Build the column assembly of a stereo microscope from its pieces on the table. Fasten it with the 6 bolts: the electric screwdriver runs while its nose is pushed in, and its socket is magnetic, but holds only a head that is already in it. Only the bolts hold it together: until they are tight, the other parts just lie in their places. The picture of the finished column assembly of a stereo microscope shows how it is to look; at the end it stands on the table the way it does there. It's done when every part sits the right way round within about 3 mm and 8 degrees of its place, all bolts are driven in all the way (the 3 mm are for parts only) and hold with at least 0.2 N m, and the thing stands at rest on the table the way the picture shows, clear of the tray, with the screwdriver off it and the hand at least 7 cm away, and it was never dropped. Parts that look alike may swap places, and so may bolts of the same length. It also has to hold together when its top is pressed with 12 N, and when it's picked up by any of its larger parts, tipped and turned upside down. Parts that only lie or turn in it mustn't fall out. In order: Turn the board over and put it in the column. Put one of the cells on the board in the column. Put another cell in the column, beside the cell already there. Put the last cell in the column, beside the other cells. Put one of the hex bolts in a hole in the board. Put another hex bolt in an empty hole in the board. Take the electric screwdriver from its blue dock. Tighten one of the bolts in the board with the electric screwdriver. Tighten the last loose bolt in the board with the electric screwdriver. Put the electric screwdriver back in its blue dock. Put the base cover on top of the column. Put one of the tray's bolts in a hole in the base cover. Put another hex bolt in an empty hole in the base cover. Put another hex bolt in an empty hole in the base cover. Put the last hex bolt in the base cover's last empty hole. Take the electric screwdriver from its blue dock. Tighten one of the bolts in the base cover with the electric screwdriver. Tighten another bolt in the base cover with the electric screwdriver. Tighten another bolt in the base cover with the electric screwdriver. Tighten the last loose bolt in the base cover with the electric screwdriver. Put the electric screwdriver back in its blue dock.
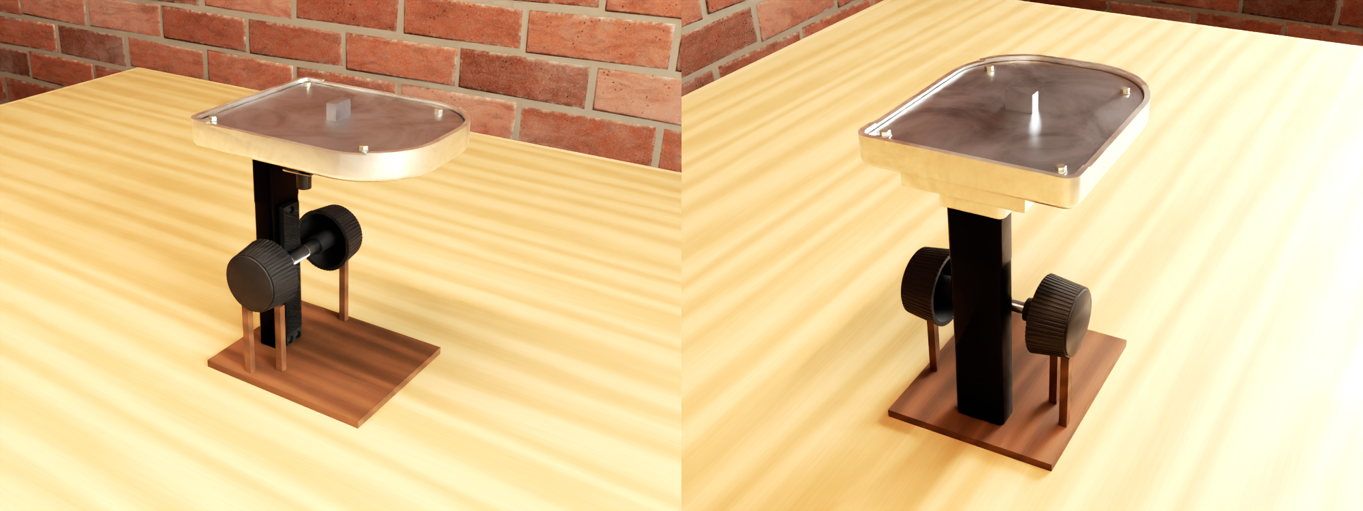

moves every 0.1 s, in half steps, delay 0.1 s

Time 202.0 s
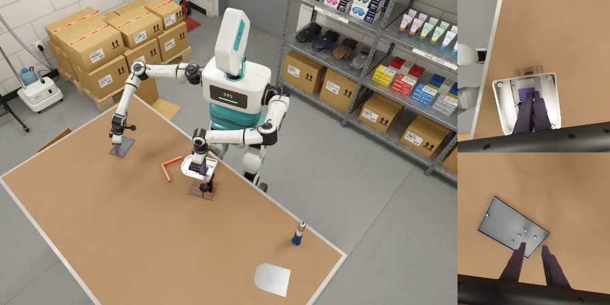C553 R332898558473596498512501401036e377801622 L467855491500600499468499405005e542778486

hold
hold
hold
hold
hold
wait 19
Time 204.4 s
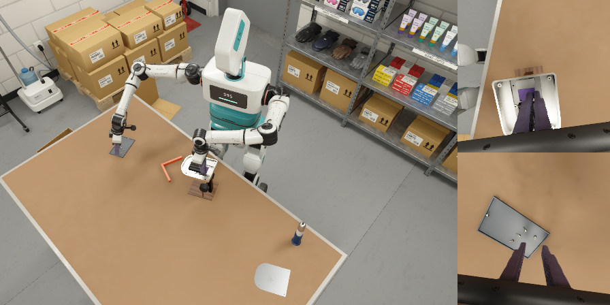C553 R332898558473596498512501401036e377801622 L467855491500600499468499405005e542778486

hold
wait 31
R500502500500498500474
R500504500
R500506500500496500500
R502512500500494500500
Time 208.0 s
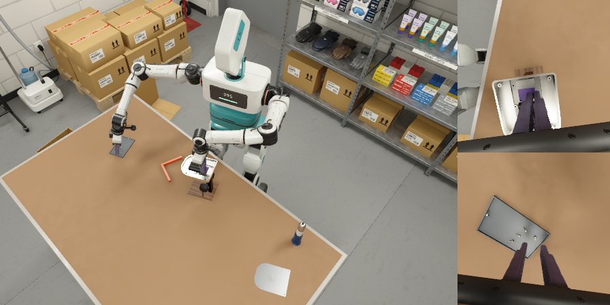C553 R332899558473596497513501401010e377801622 L467855491500600499468499405005e542778486

R502516500
R500516500500496500500
R500516500500494500500
R500514500
R500510498
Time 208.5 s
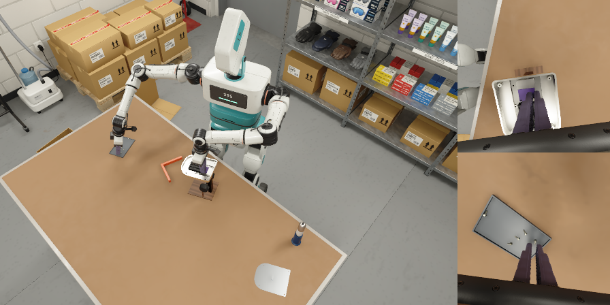C553 R332903558474596497518501402010e377802621 L467855491500600499468499405005e542778486

R500506498
R500504500
hold
R500502500
hold
R500502500500500500503
R500502500500500500503
R500502500500500500497
hold
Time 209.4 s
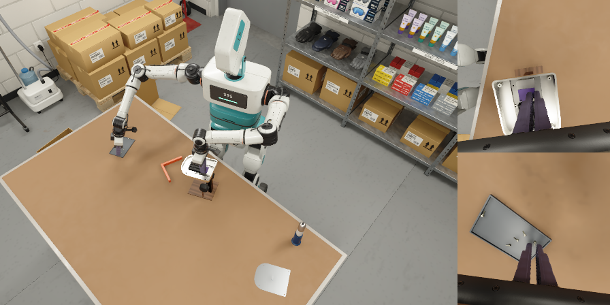C553 R332904557473596496518501402010e377802621 L467855491500600499468499405005e542778486

hold
hold
hold
R498502500500500500495
hold
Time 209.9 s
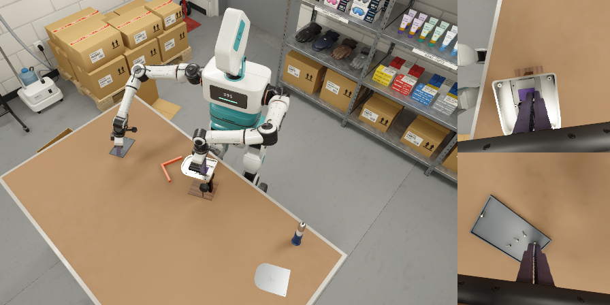C553 R332904557474596496518501402002e377802620 L467855491500600499468499405005e542778486

R500502500
hold
hold
hold
hold
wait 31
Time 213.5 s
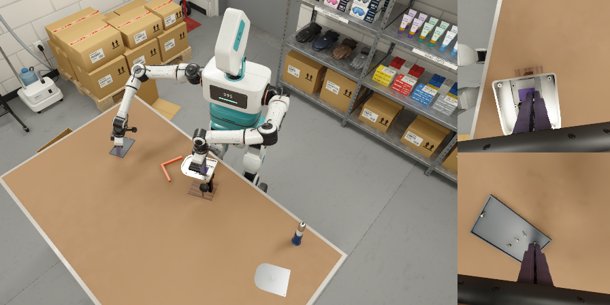C553 R332904557473596496518501402002e377802621 L467855491500600499468499405005e542778486

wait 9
L500502500500500500515
L500502500500500500507
hold
hold
hold
hold
R500500500 L500498500
R500494500 L498494500
R500486500 L498488500
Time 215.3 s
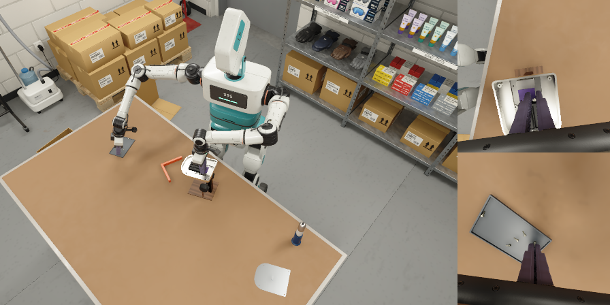C553 R332904557474596496518501402002e377802621 L468855491500600499468499405012e542778486

R506476497 L498482500
R515468492499502496500 L492478503500500502488
R530462483498506490500 L479474509501500506500
R551460474496508485500 L460472516504500512500
R569460463495510479500 L439472526507500519500
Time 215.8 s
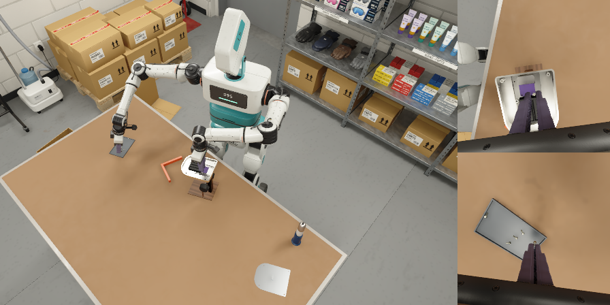C553 R336898556477597496516500401002e378800623 L465850492498600499468499405012e541776487

R583464459496510474500 L422476533508498523500
R590464453496512472500 L413484536508498527500
R592466453496514472500 L407496539509498529500e475514508
R590466455498512472500e497496478 L407508537509498529500
R588462454498512472500 L412518534508498527500
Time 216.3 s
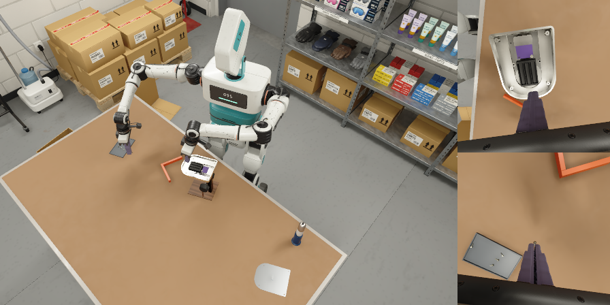C553 R361886543500600492502492400002e377800619 L442846502474596507470499405000e533779489

R588462452497514470500 L428530530506498523500
R589464451497514470500 L445538523505498517500
R591462451500512472500e497498468 L462536514502500512500
R591464451500512472500 L477530508501500506500
R589462451500512472500 L486522504
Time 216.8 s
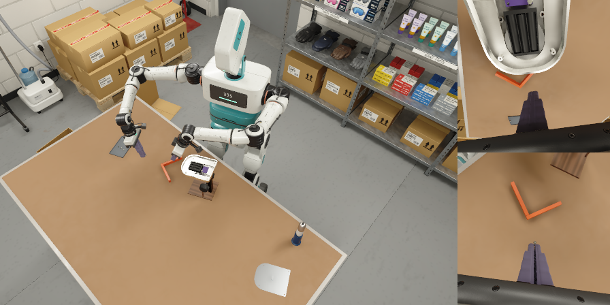C553 R383877531523597489489491401002e376799613 L427853509460591511471499404000e528786491

R589462451500512472500 L492514501
R589462449502512471500
R585462450502510471500e500502460
R574466456502510475500
R557470467501508480500
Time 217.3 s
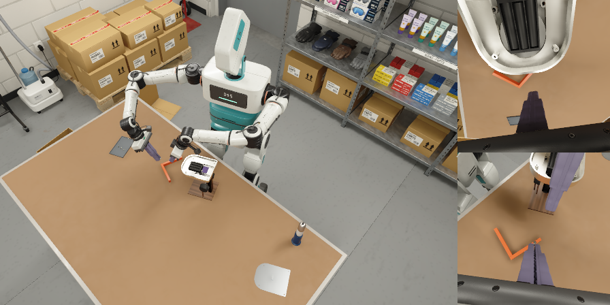C553 R407867517546588486477497403002e376800602 L425856509459591511471499404000e526789491

R541478477502506486500
R524488486500504490500
R511496492
hold
hold
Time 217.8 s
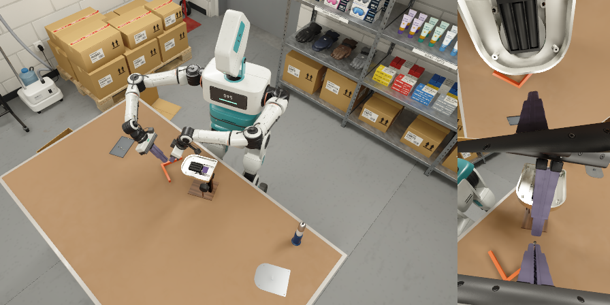C553 R417861511556582485472501404002e376801597 L425856509459591511471499404000e527789491

hold
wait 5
L498500500
L496500501
L494500503
L492500503
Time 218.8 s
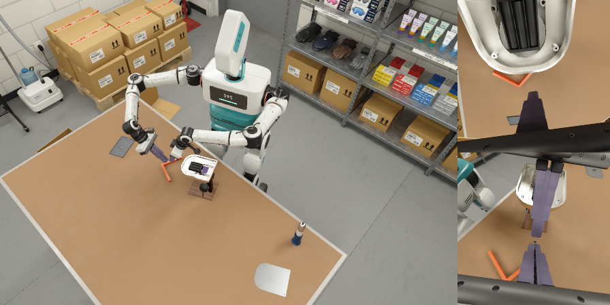C553 R417861511556582485472501404002e376801597 L424856509459591511471499404000e526789492

L490502502
L490504502
L494504503
L496504503
hold
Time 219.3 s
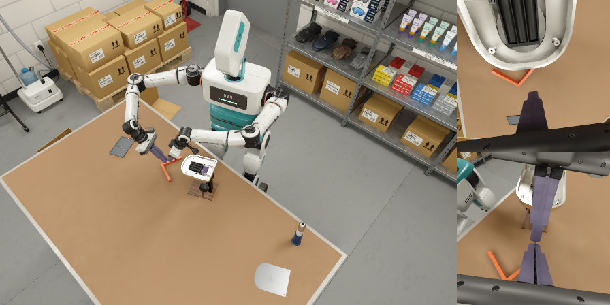C553 R417861511556582485472501404002e376801597 L422857510459591512471499404000e524790493

L498504498
hold
L498502500
hold
L500502500
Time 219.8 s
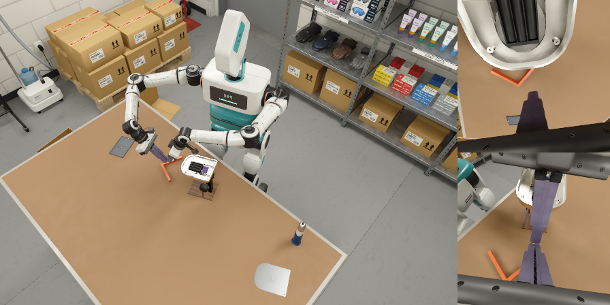C553 R417861511556582485472501404002e376801597 L421858510459591511471499404000e523790493

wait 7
L498502500
hold
hold
hold
L500502502
L500504502
L498504500
hold
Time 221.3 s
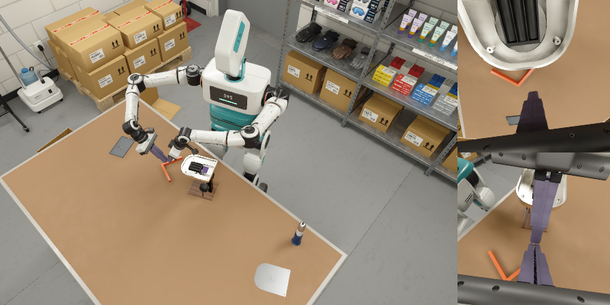C553 R417862511555582485472501404002e376801597 L421858510459590511471499404000e523791493

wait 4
L500502500500500500514
L500502500500500500511
hold
L498504500
hold
hold
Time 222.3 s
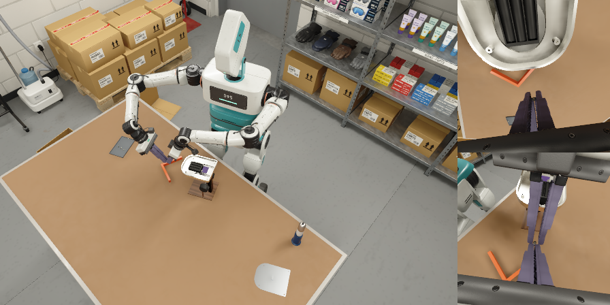C553 R417861511556582484472501404002e376801597 L421859510459591512471499404011e523791493

hold
L500498500
hold
L502498500
L502498500
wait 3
L500500500500500500489
hold
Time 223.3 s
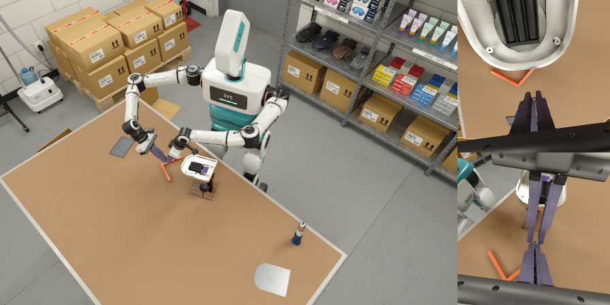C553 R417861511556582485472501404002e376801597 L421858510459591511471499404011e523791493

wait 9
R500500500500500500514
R500500500500500500510
hold
hold
hold
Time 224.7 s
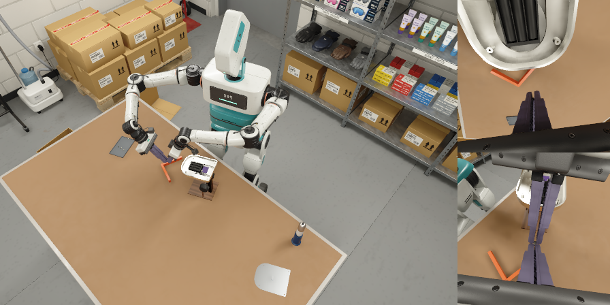C553 R417861511556582484472501404012e376801597 L421858510459591512471499404005e523791493

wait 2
R496498503 L502498500
R492498503 L504494499
R486496504 L510486496
R481496505 L515478496500500498500
R477496506 L530468495499500492500
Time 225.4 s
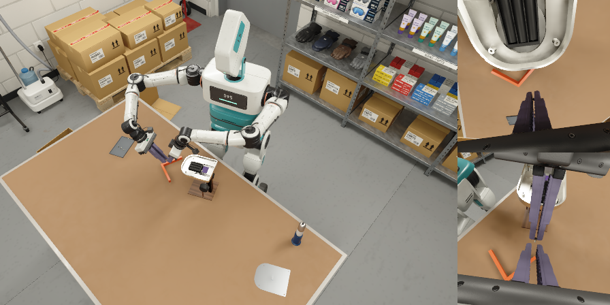C553 R415861512556582484472501404012e376801599 L423856509459591511471499404005e525789492

R475496508 L543458493496502488500
R479496505 L561452488495502483500
R486498504 L574450484495502479500
L582460481492502477500
R498500500 L586474480492502475500e530456495
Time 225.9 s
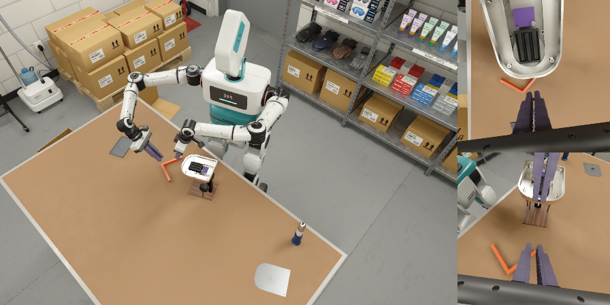C553 R410860514556582484472501404012e376801600 L436845507470595508470499405005e531780490

L592492477494502473500
L593506475494502475500
L588520478494502477500
L578524482495500479500
L561524488496500485500
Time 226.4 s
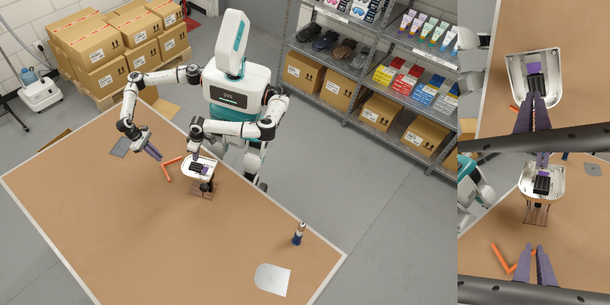C553 R410860513556582484472501404012e376800600 L462844500493600501468499405005e542773488

L541522491496502488500
L523518494
L510514498
L502508500
hold
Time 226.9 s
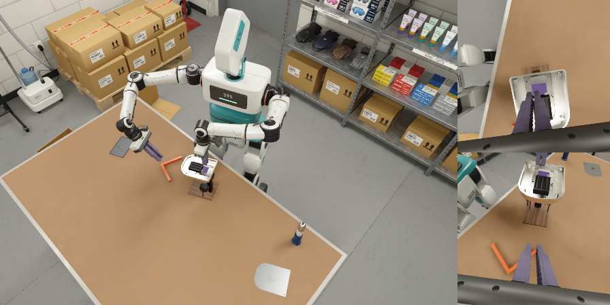C553 R410860514556582484472501404012e376800600 L470849499500600499467499405005e544774487

hold
hold
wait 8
L500504500
L500510500
L500514500
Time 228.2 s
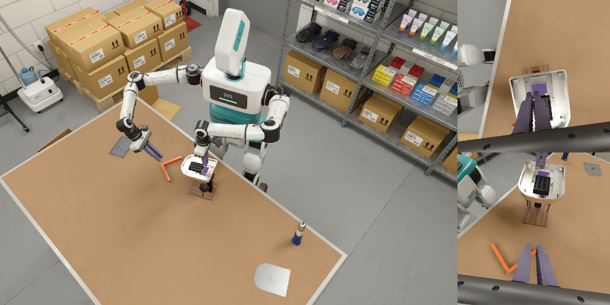C553 R410860514556582484472501404012e376800600 L470850499500600499467499405005e544774487

L498516500
L498514500
L500510500
L500506500
L502504500
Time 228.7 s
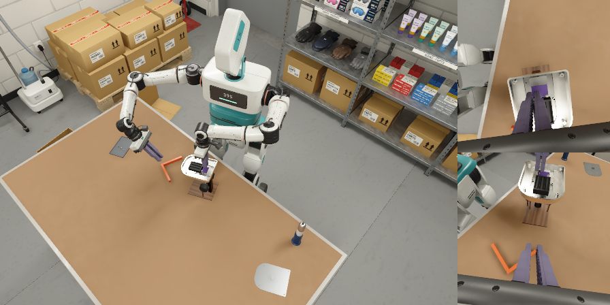C553 R410860514556582484472501404012e376800600 L470853499500600499467499405005e543776486

hold
L502502500
L500504500
hold
hold
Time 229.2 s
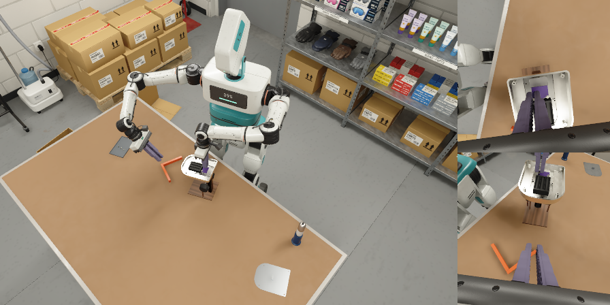C553 R410860514556582484472501404012e376800600 L470854499500600499467499405005e543776486

L498502500
L500502500
hold
L502502500
hold
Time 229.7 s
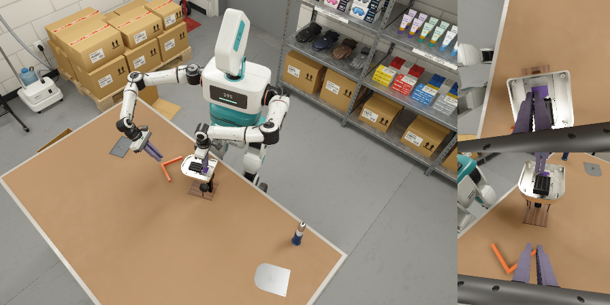C553 R410860514556582484472501404012e376800600 L470854499500600499467499405005e543776486

hold
L498500500
hold
hold
hold
hold
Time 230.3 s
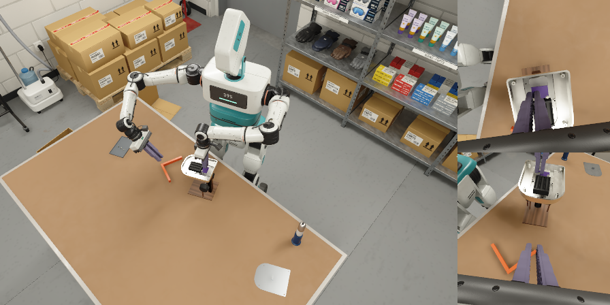C553 R410860514556582484472501404012e376800600 L470855499500600499467499405005e543777486

hold
L500502500
L498502500
L498502500
L500502500
hold
L502502500
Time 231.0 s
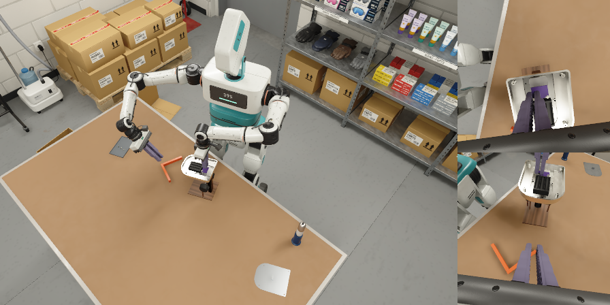C553 R410860514556582484472501404012e376800600 L470855499500600499467499405005e543777486

hold
hold
hold
L498502500
hold
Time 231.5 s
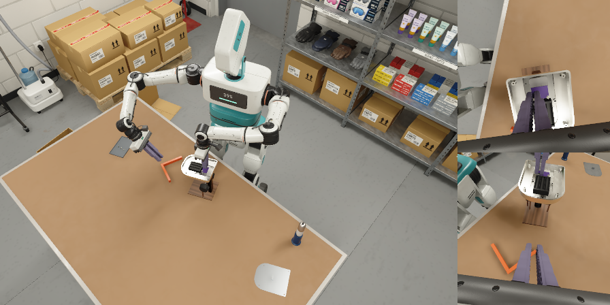C553 R410860514556582484472501404012e376800600 L470855499500600499467499405005e543777486

hold
hold
hold
hold
hold
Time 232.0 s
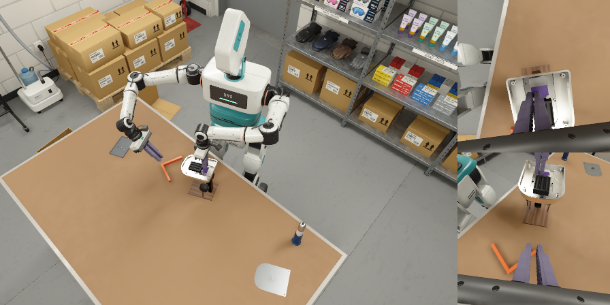C553 R410860514556582484472501404012e376800600 L470855499500600499467499405005e543777486

hold
hold
hold
hold
hold
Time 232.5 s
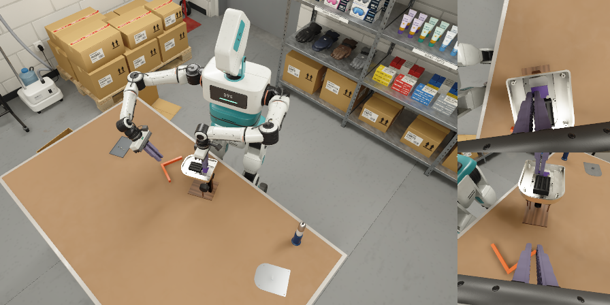C553 R410860514556582484472501404012e376800600 L470855499500600499467499405005e543777486

hold
hold
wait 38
L500500500500500500514
L500500500500500500507
hold
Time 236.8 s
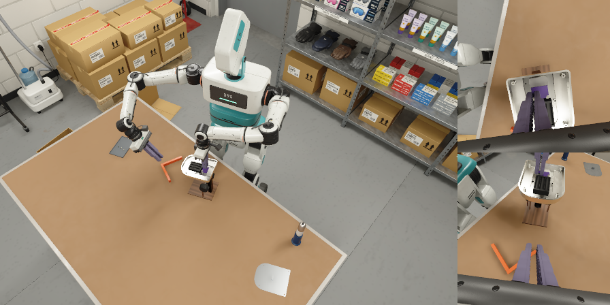C553 R410860514556582484472501404012e376800600 L470855499500600499467499405005e543777486

hold
hold
hold
hold
L500498500
L500494500
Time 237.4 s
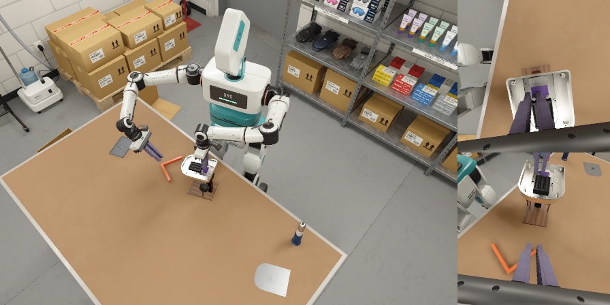C553 R410860514556582484472501404012e376800600 L470855499500600499467499405012e543777486

L502484498500498500500
L505478495500498500540
L517476489500494500540
L529476481500490500540
L548478468500482500540
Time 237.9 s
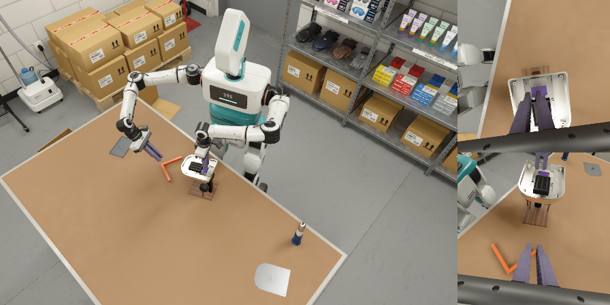C553 R410860514556582484472501404012e376800600 L471851498500600499470499405012e545775486

L562484458500476500540e564486494
L575488450500472500500
L580490445502470498500
L584490440502470498500
L586492440500470500500
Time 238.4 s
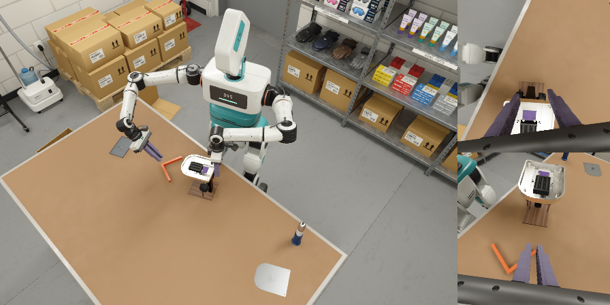C553 R410860514556582484472501404012e376800600 L489847486500600499492499400062e564772484

L586496442500470500500
L588498442500468498500e571502515
L586498440500468498500
L584498440500470498500
L583500438500470498500
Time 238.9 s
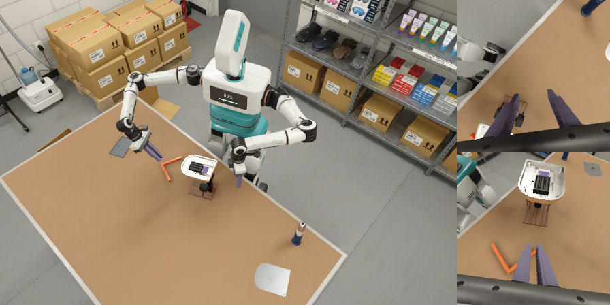C553 R410860514556582484472501404012e376800600 L514845468500600500524500403062e589775488

L583502438500468498500
L584500440500468500500e545506517
L584498442498470500500
L584498442498470498500
L584502442500468498500
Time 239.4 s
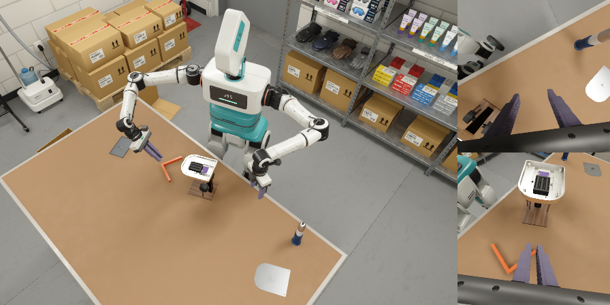C553 R410860513556582484472501404012e376800600 L535845453500600500549500413062e599777492

L582500442500468498500
L584498442500470498500
L586500444500470498500
L586504444498468500500e509502507
L584504442498468500500
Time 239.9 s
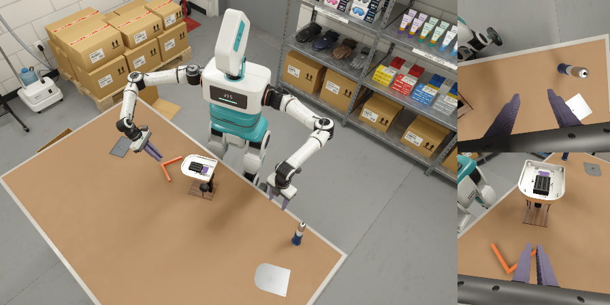C553 R410860514556582484472501404012e376800600 L561845435501600501575500433062e606780495

L583500438498470498500
L576504443500472498500
L569510451500474498500
L555514461498480498500
L538516472498486498500
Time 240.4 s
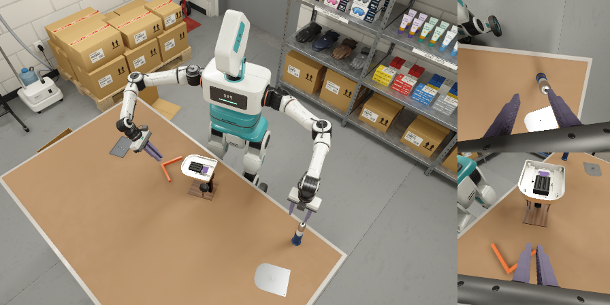C553 R410860514556582484472501404012e376801600 L582847420501600501590500456062e601782492

L522516484498492498500
L507514493
L500510498
L498504500500500500500
hold
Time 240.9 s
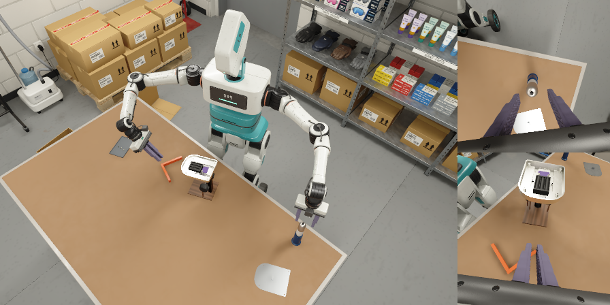C553 R410860514556582484472501404012e376801600 L586850417501600500592499461062e600784491

hold
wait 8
L500502500
L500508500
L500520500
L498534500
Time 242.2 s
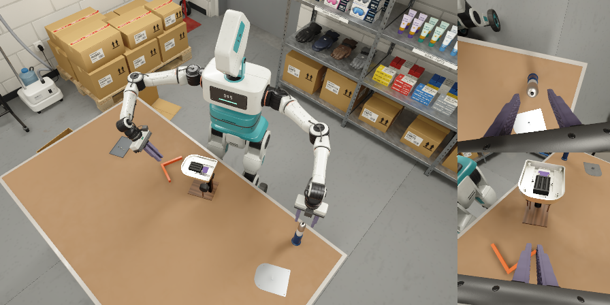C553 R410860514556582484472501404012e376801600 L585852418501600500592499461062e600784491

L498546502500500500488
L496556503
L498562502
L500562500
L500556500
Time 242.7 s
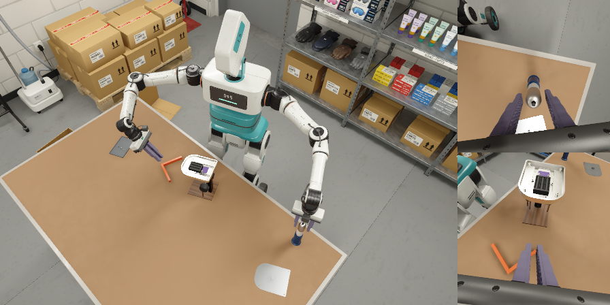C553 R410860514556582484472501404012e376801600 L585866418501600500592499461050e601789491

L500548500
L500536500
L500524498
L498512498
L498506500
